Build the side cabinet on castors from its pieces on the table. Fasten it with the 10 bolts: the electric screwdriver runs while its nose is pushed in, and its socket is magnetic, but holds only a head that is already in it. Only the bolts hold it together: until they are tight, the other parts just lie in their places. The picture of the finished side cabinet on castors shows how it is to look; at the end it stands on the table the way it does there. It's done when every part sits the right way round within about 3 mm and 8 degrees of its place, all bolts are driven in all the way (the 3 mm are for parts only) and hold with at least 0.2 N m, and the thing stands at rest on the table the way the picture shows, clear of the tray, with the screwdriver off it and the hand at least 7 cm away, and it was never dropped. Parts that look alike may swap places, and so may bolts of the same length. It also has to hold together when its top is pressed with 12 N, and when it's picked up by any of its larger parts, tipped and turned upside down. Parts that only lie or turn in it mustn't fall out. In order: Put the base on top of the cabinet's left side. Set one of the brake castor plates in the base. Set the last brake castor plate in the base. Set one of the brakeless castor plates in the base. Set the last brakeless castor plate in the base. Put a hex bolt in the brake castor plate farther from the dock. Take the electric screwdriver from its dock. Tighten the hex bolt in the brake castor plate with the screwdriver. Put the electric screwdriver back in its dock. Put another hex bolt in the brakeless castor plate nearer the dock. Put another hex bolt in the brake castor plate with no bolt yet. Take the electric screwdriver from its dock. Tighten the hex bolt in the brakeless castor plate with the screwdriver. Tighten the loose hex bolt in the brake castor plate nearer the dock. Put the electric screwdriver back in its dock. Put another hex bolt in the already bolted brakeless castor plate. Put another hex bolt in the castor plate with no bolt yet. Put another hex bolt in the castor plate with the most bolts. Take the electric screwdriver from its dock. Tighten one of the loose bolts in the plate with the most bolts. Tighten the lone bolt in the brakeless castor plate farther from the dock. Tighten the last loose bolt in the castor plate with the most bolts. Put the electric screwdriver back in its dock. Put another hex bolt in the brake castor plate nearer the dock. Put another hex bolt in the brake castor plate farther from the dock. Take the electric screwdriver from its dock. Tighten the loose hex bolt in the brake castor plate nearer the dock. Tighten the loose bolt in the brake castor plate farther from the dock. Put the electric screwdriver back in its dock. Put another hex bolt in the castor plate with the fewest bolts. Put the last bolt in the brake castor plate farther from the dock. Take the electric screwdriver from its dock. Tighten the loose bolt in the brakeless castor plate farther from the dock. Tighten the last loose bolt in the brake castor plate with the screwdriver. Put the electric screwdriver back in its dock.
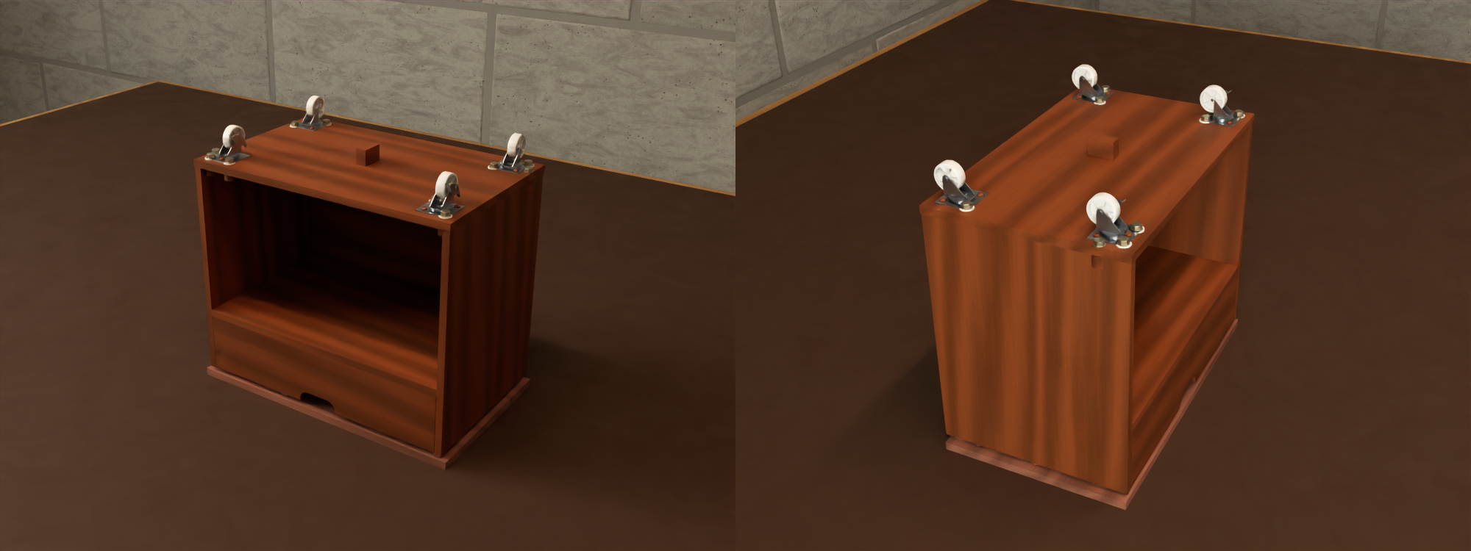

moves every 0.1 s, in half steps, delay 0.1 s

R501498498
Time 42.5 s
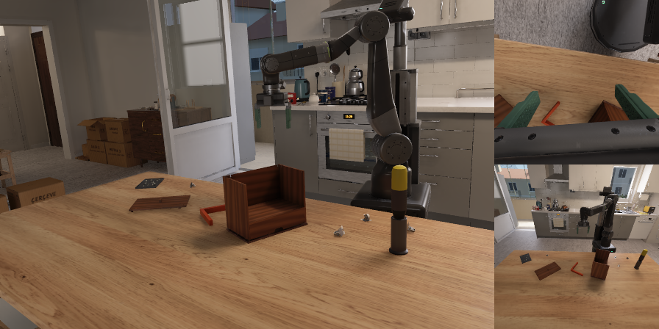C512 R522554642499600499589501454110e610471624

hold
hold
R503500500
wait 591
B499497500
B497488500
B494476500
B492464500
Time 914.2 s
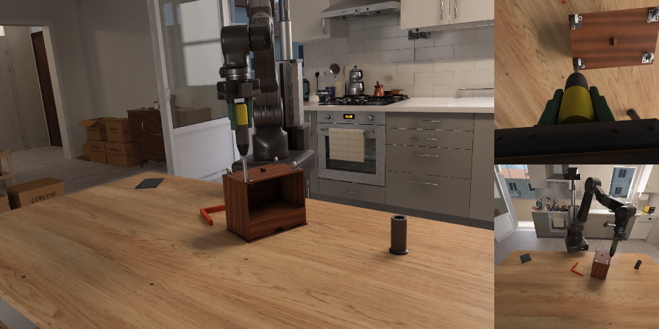C512 R492537536500600500585500553037e515444618

R500496503500496500500
R500496503500492500500
R500496503500494500500
R500496503500496500500
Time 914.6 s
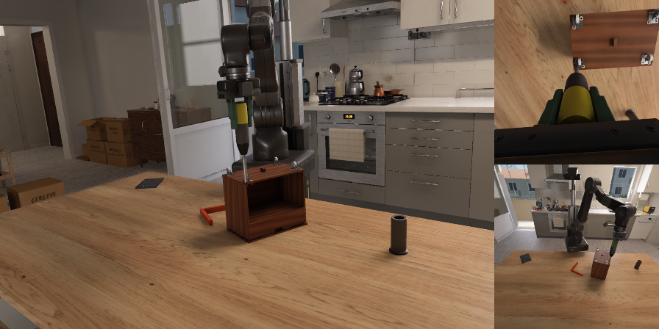C512 R492537536500600500583500555037e515444619

hold
R500494503
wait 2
R498492503
hold
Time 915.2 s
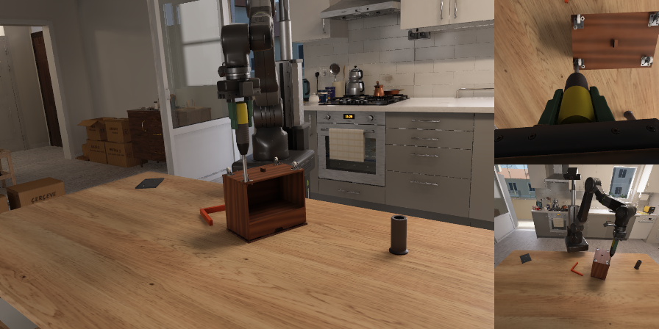C512 R492537536500600500582500557037e515444619

R500492503
hold
hold
R499494502
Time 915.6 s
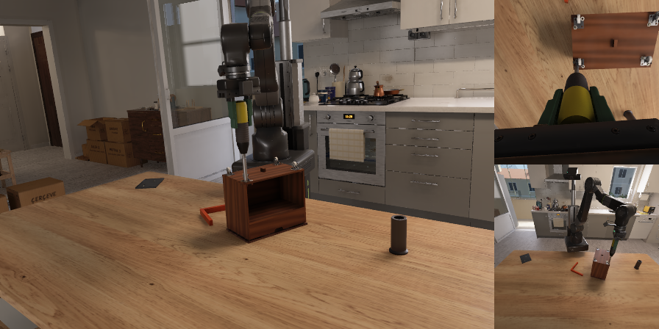C512 R492536536500600500582500557037e515444619

hold
R500494503
R500494503
hold
hold
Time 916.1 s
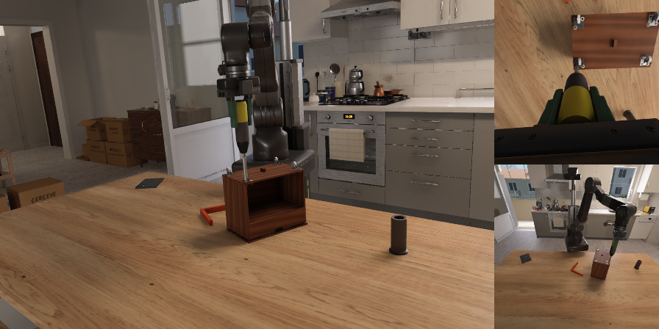C512 R492535536500600500582500557037e515444619

hold
R500494503
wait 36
R499494504
R499480504
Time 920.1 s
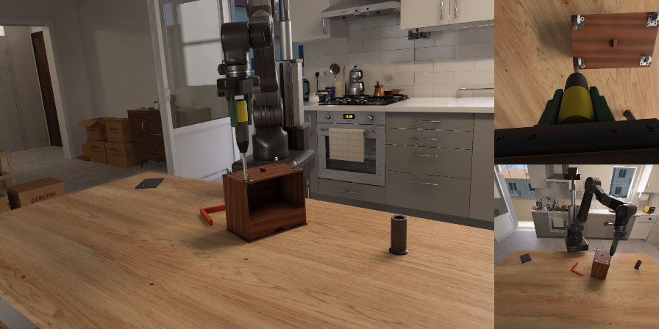C512 R492535536500600500582500557037e515444619

R502462501
R523450493498494499500
R551450484500488500500
R574462476500486500500
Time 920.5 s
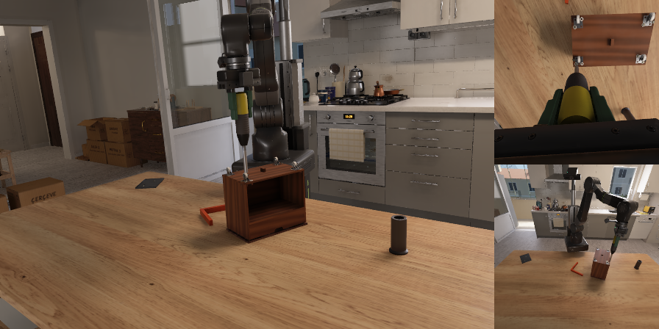C512 R494529535501600499581500558037e516443621

R589478473500484500500
R595490472500484500500
R596496471498484499500
R595500470498482499500
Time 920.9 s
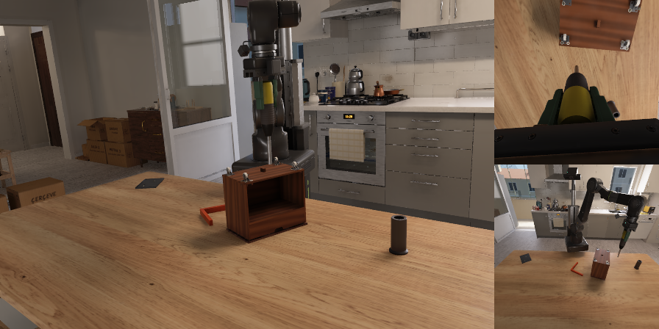C512 R513524529500600500574500567037e522444618

R593502471500482500500
R593506471500484500500
R593508471498484499500
R593512471498484499500
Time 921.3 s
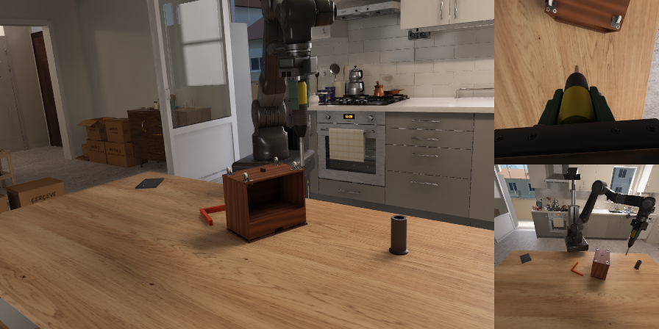C512 R534525521500600500565500576037e530448612

R593514471498484499500
R593518471500482500500
R591520474500482500500
R589524473498484499500
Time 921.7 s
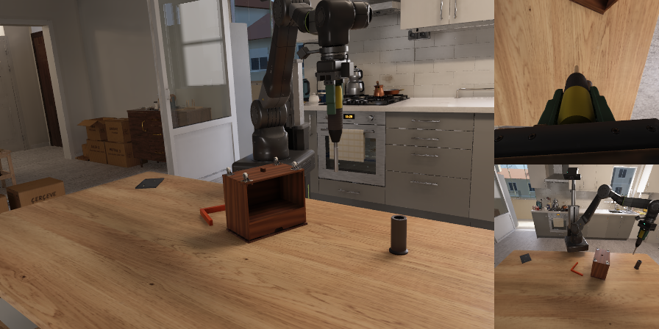C512 R555529514500600500554500584037e540455604

R586528473498484499500
R585536475500484500500
R582542475500484500500
R576552478498484499500
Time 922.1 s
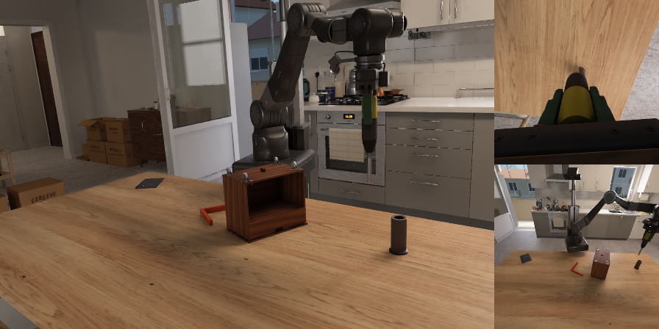C512 R575537508500600500543500590037e551464596

R563564483500484497500
R540578491500486497500
R519588495500490500500
R503588500500494500500
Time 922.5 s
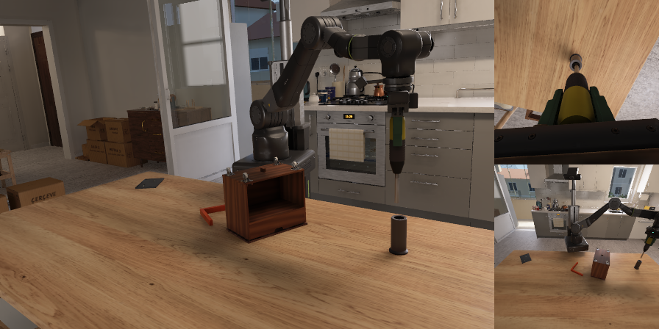C512 R589552503501600500532500595037e559475589

R499582502
R498566503
R498552503
R498536503
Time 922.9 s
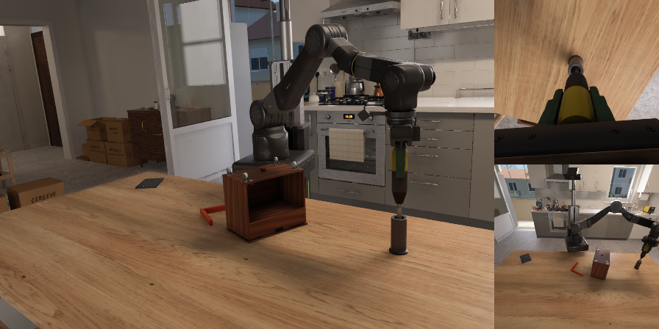C512 R590571503501600500530500596037e562481586

R498524503
R499510504
hold
hold
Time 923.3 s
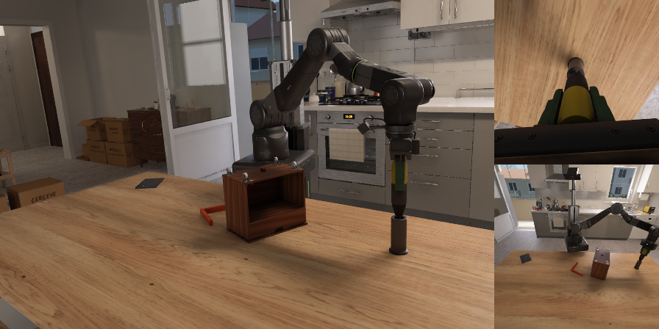C512 R590578503501600500530500596037e562483584

R499494502
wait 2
R498496503
hold
R497498500
hold
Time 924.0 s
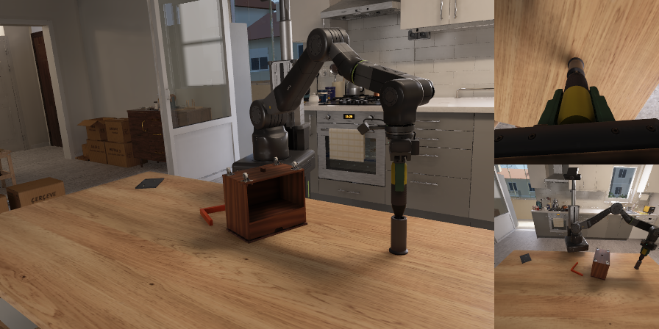C512 R589578503501600500530500596037e562483584

R499498502
R500498503
hold
R499500504
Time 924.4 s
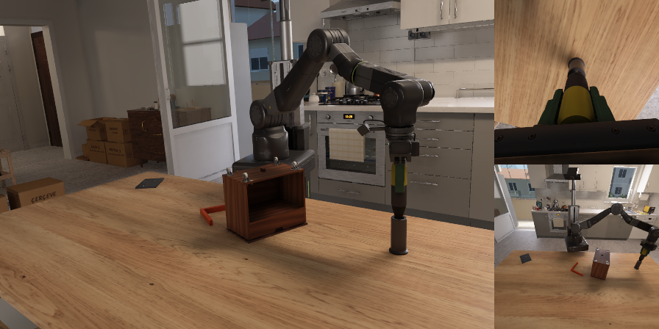C512 R589579503501600500530500596037e563484584

R498500503
R499500502
R499502502
R500502503
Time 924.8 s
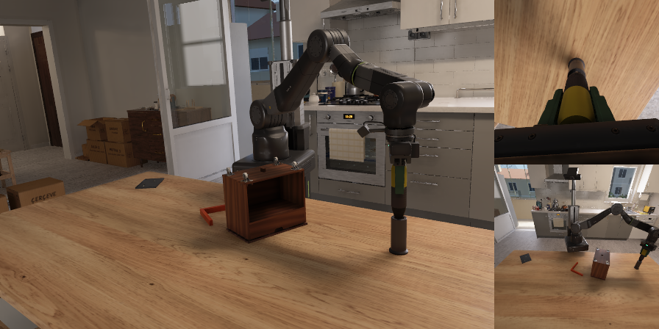C512 R589580502501600500530500596037e563484584

R499500504
R500500503
hold
R499498502
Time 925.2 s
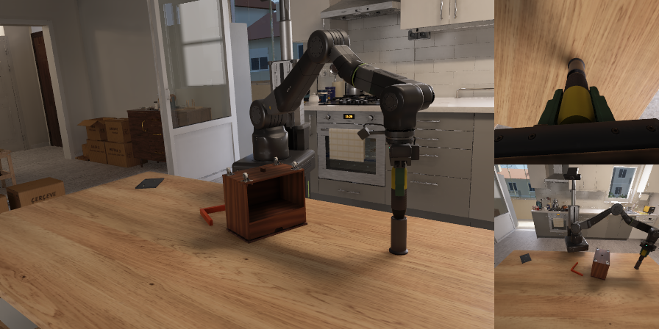C512 R589581503501600500530500596037e563485583

hold
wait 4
R499498504499500502521
hold
R498498503500500500500
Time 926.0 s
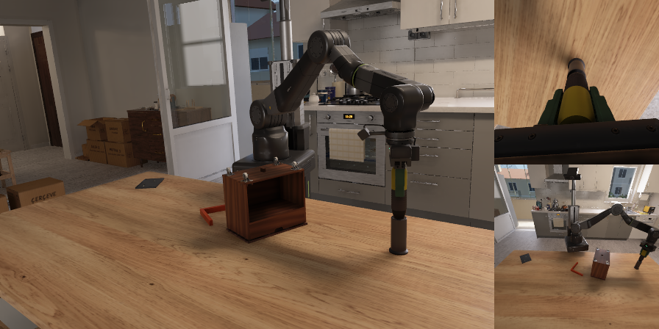C512 R589581503501600500530500596037e563485583

hold
R500498503
R500498503
hold
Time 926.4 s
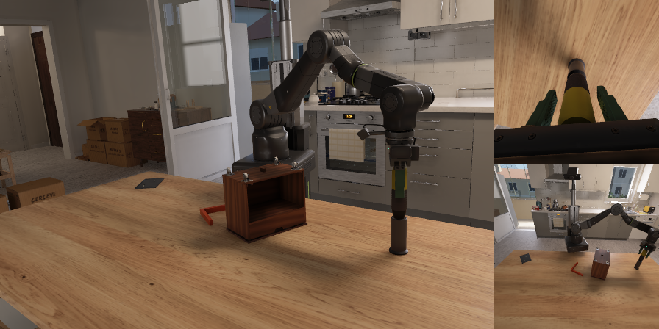C512 R589581503501600500530500596058e563485583

hold
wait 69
R499488502
R499470502
R499446502
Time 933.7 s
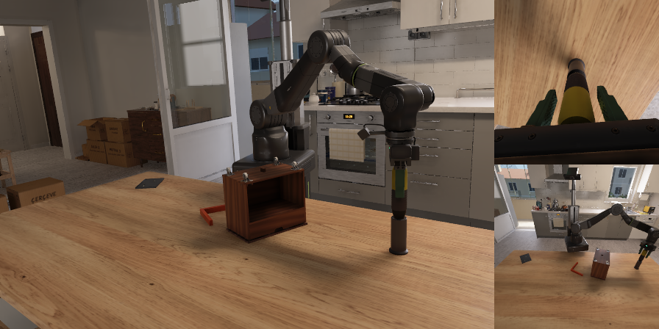C512 R589580502500600500530500596058e563485583

R499424502
R494414508500504500500
R485414519503514500500
R473426535505524496464
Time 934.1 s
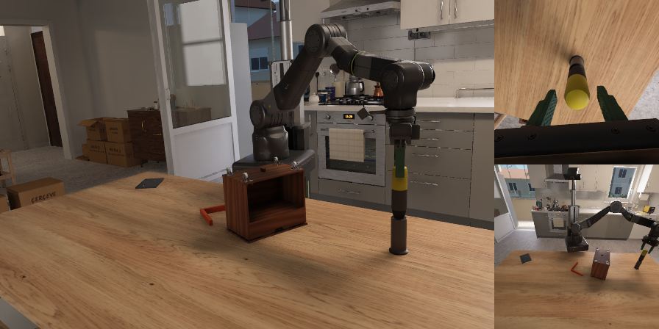C512 R589566503501600500531500595058e561479587

R458448551508530496500
R447466562508534496500
R443478567508536496500
R440482567510536497500
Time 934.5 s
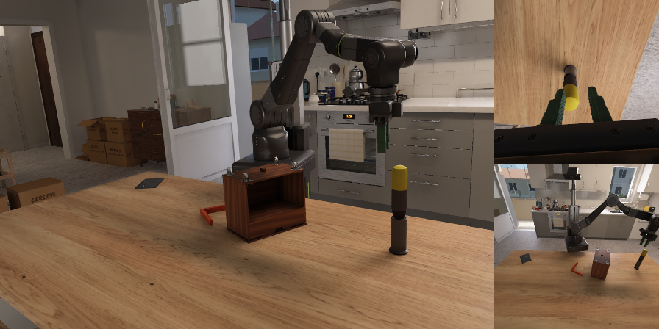C512 R581554513504600504551494586022e553467595

R442486569510534497500
R442490569508534496500
R442494569508534496500
R440496570508536496500
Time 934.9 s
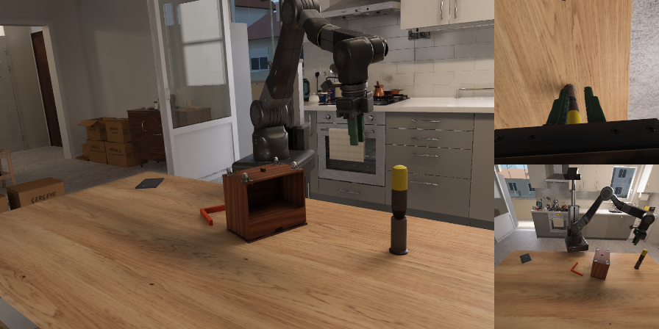C512 R568551527509599509571487569022e544455605

R442496569508536496500
R440496567509534495500
R440498567509534495500
R440500567508534496500
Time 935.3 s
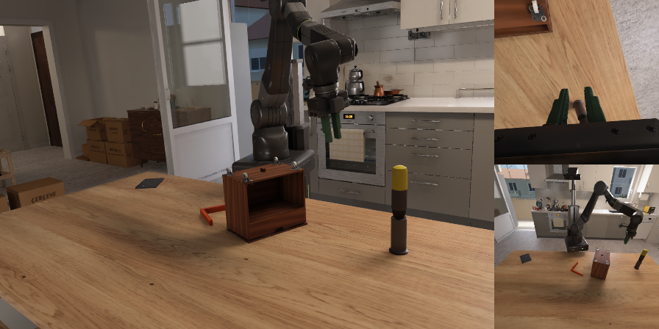C512 R555551542516598512587481546022e535447615

R440502567508534496500
R441504566509536495500
R441504566509536495500
R440504567508534493500
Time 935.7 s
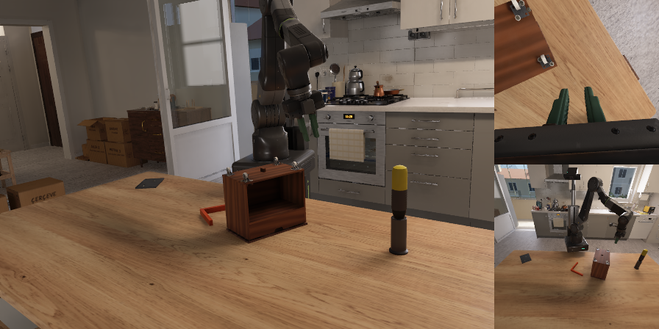C512 R542551557523596513595475520022e527442625

R440504567508534493500
R440506567508534493500
R441506566508534493500
R441506563508534493500
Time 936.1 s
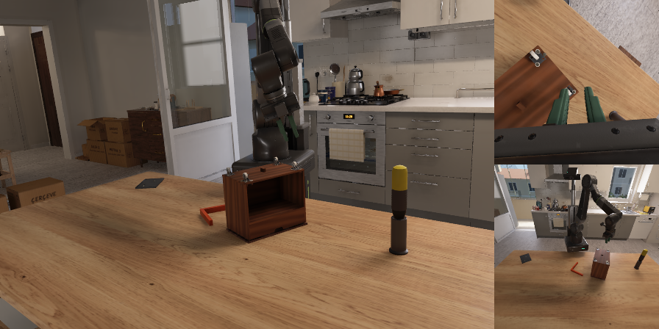C512 R529553571532594511595469493022e520438635

R441506563509534495500
R440508565509534495500
R441508566508534493500
R440510565506534492500
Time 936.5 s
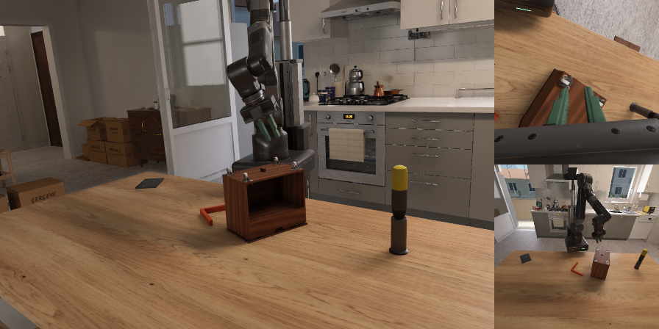C512 R516554585539592507587465466022e516436643

R440510565507534491500
R440510565509534492500
R441510563508534493500
R442512561506534492500
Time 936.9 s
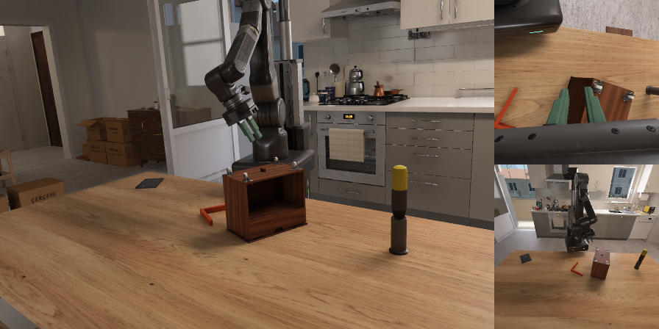C512 R502557600547588500572462442022e512436649

R441512563507534491500
R438512563507534491500
R438512563507534491500
R438514563506532489500
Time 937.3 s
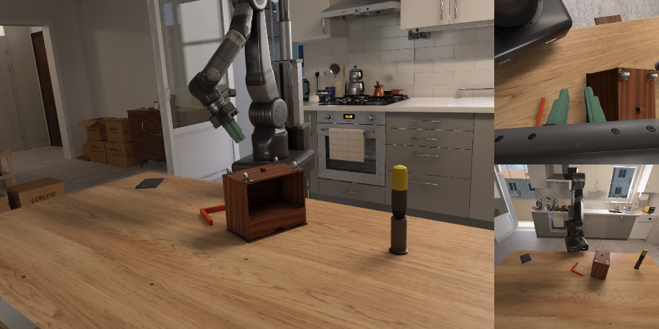C512 R489559614552585491551460424022e506436650

R437514562506532489500
R434514563507534491500
R434514563506534489500
R435516561506532489500
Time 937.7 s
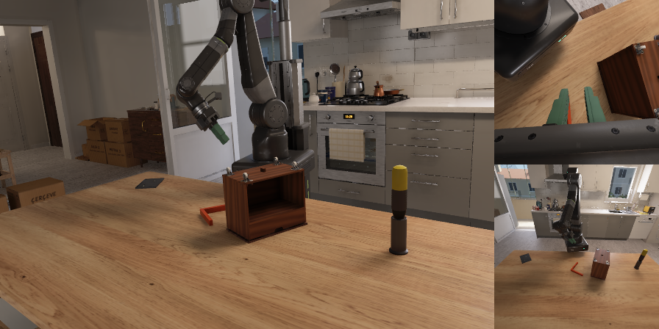C512 R475562628555581480526460412022e494438650

R435518561506532489500
R434518563504532488500
R432518561505534486500
R432520561505534486500
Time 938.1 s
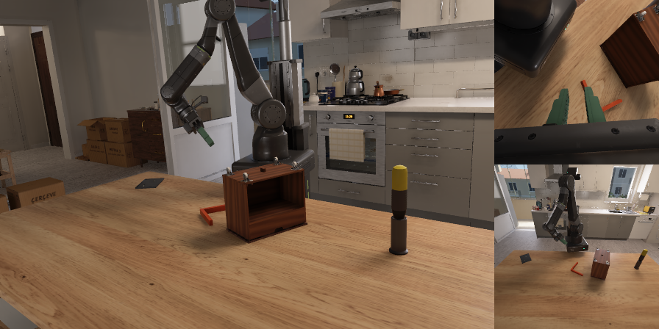C512 R461566641556576468499462408022e478443655

R434520563503532487500
R434520563503532487500
R432520561503532487500
R433522560501534488500
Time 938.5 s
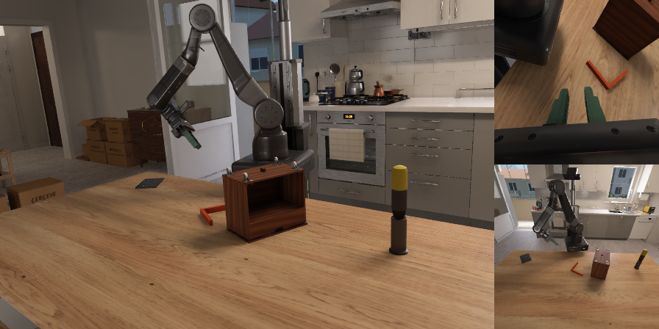C512 R446570655554571455472465411022e462450665

R433524560500534487500
R432524561501532486500
R431524563501532486500
R432526561498534486500
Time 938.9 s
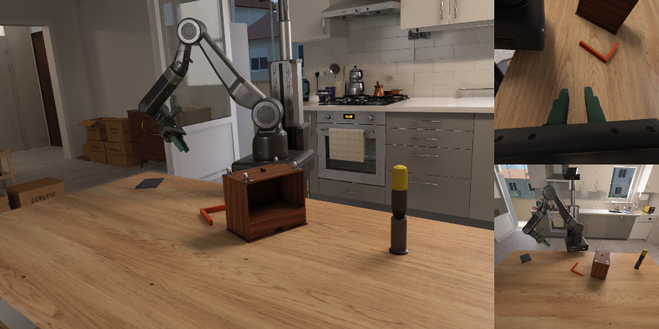C512 R430575669549565442446470421022e449461678

R432528561498534486500
R429530562498532486500
R428530560497532485500
R428532560497534485500
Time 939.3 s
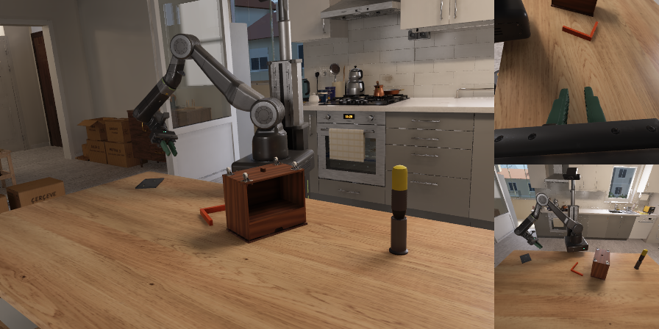C512 R415581683540559430425476438022e440474691

R428534560495534486500
R429538559495532486500
R429542559495532486500
R430544557493534487500
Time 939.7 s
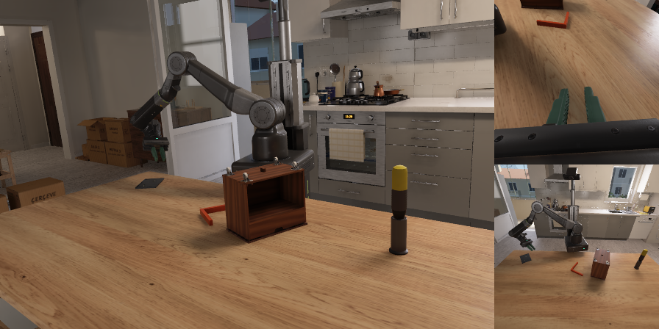C512 R398589697528553420410485459022e433490705

R430548554493534487500
R432552549493532487500
R439556539493528489500
R452558526495526491500
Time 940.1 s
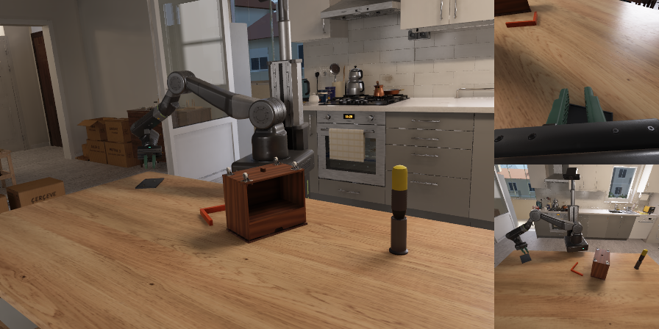C512 R383599709512546412402494483022e429510716

R464554510493522492500
R477544500496516495500
R489534494498508499500
R496520492
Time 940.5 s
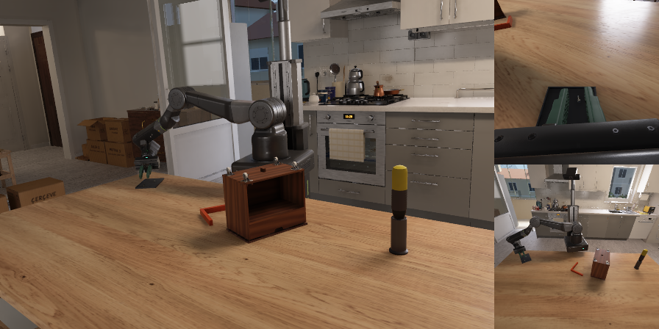C512 R375611713501541409400500499022e428526720

R499508494
hold
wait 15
R501500498501500498490
R503502492501498498500
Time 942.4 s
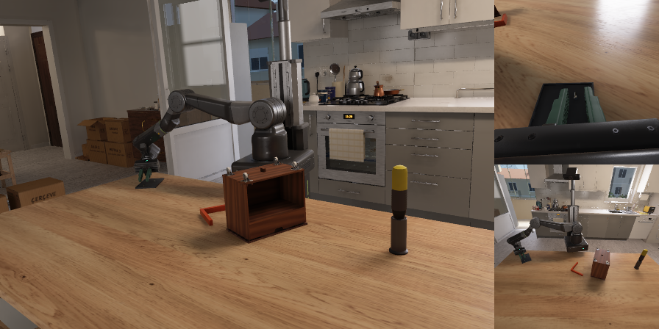C512 R374614713500541409400499500022e428528721

R505504484500492500500
R505508481500492500500
R504510485500494500500
R503508492
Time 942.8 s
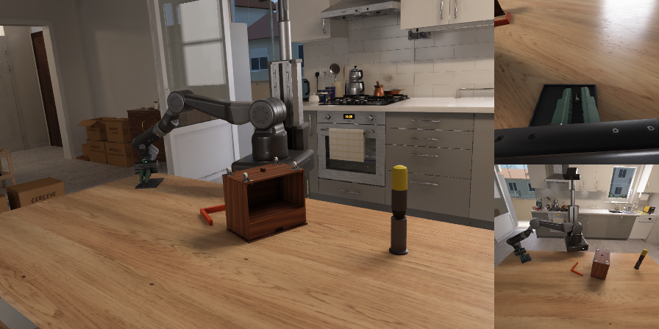C512 R375615710504541409400500496012e426529719

R501506496
R500504497
R501502498
R501502498
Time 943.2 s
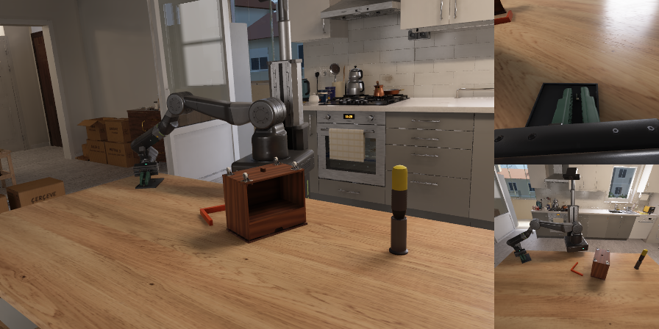C512 R375617709505541409400500495012e426530718

R501502498
R501502498
R501502498
hold
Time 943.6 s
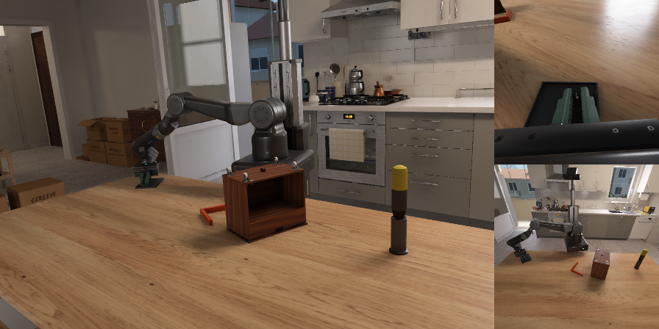C512 R375618709505541409400500495012e426531719

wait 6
R501500498
R501500498500500500496
hold
hold
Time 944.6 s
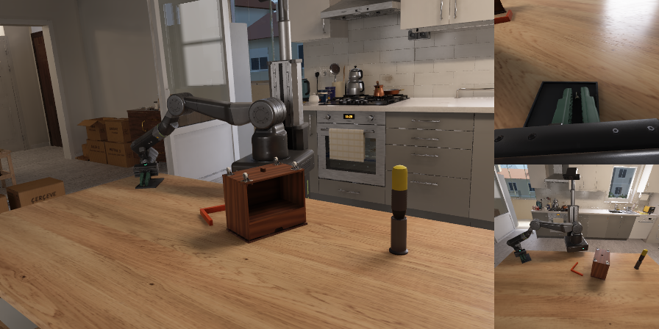C512 R375618710505540409400500495012e426531719

R501500498500500500505
hold
hold
R502500497503500500495
hold
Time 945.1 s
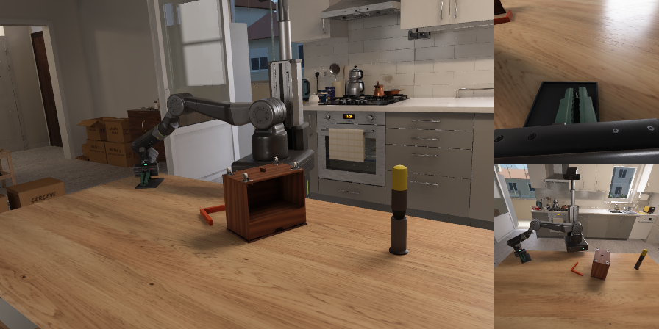C512 R375618710505540409400500495006e426532719

R501500498500500500493
hold
hold
hold
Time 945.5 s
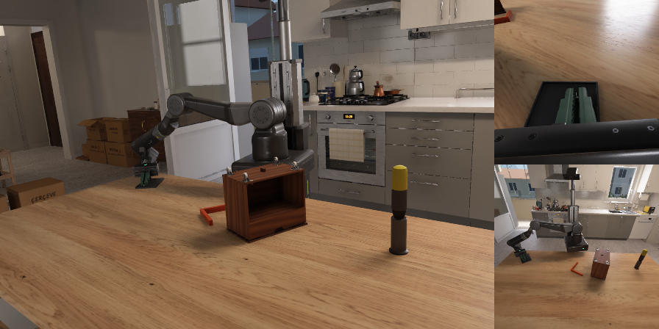C512 R375618710505540409400500495006e426531719

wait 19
R501490496502498501500
R505470494503496500500
R513448487508492499500
R524434476515484497500
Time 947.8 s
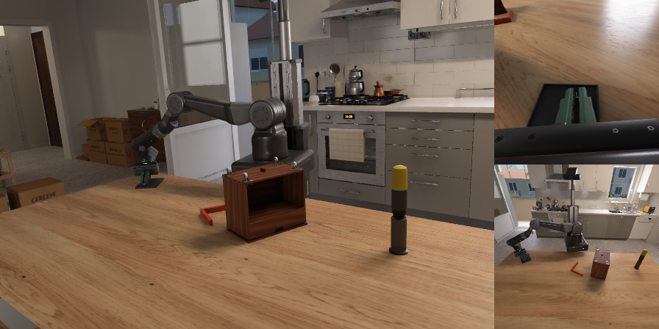C512 R375615709506541409400500493006e426528718

R535428459518478496500
R544430446520476498500
R552438439521474499500
R557446436523472500500
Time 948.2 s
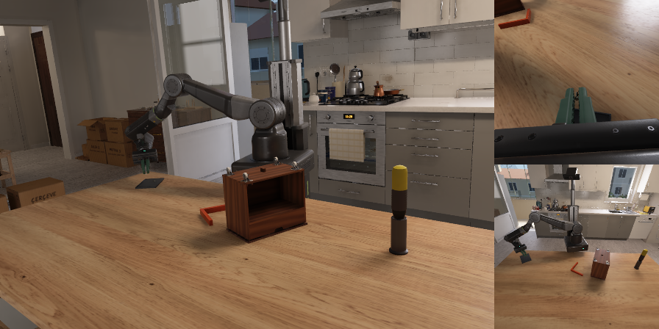C512 R382601701519552417402503480006e427507709

R560452433522472502500
R560454430520472503500
R559458427522472504500
R559462427521472506500
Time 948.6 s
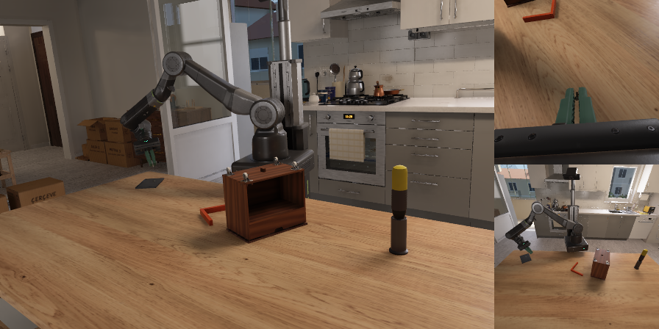C512 R395590687533565432408507461006e431485693

R559466427519470508500
R561468428520470510500
R562468427519470512500
R559470427517472511500
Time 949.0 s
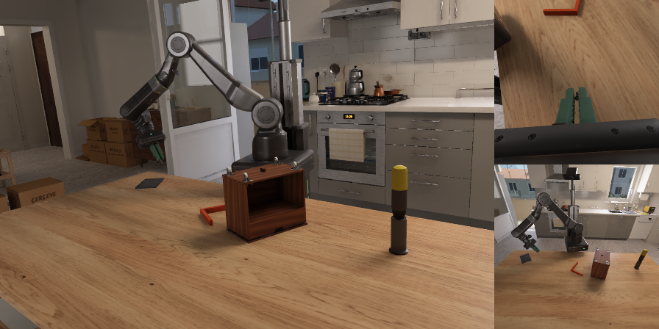C512 R408582671542577451418509443006e440468675

R558472429516472512500
R558472431515470514500
R558474431513470515500
R557476430512470514500
